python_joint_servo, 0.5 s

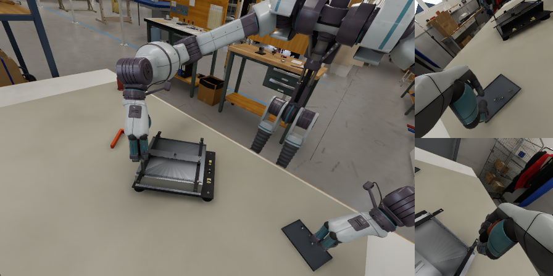R joints 57 41 -48 78 72 -62 -23, 786 -250 195, -2 0 -100, 71 71 -1, 22, tips 22 35 153, 33 77 154, 8 78 154. L joints 35 69 -59 103 70 -31 -10, 546 360 54, 0 0 -100, -77 63 -1, 2, tips 24 -42 133, 27 -75 135, 9 -54 92. Torso joints 570. Base. Camera 1074 167 652, -68 -42 -60, -61 78 15
right.servo_j([0.987, 0.709, -0.841, 1.364, 1.259, -1.080, -0.396])
right.gripper.move(0.022)
right.move_thumb(0.022, 0.035, 0.153)
right.move_index(0.033, 0.077, 0.154)
right.move_middle(0.008, 0.078, 0.154)
left.servo_j([0.610, 1.204, -1.027, 1.802, 1.230, -0.543, -0.180])
left.gripper.move(0.002)
left.move_thumb(0.024, -0.042, 0.133)
left.move_index(0.027, -0.075, 0.135)
left.move_middle(0.009, -0.054, 0.092)
torso.move(0.570)
base.move(0.000, 0.000, 0.000)

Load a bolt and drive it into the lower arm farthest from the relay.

right.servo_j([0.989, 0.705, -0.842, 1.355, 1.257, -1.079, -0.401])
right.gripper.move(0.007)
right.move_thumb(0.023, 0.061, 0.145)
right.move_index(0.031, 0.066, 0.151)
right.move_middle(0.008, 0.066, 0.149)
left.servo_j([0.610, 1.203, -1.027, 1.801, 1.229, -0.544, -0.180])
left.move_middle(0.009, -0.055, 0.092)
